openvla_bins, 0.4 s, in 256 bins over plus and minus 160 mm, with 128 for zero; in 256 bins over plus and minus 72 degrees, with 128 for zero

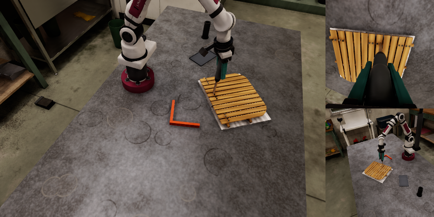R 253 -153 856, 19 57 80, -23 -77 60, 34. Camera 745, 0 -61 -79

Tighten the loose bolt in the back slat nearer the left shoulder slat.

136 124 125 127 124 131 78
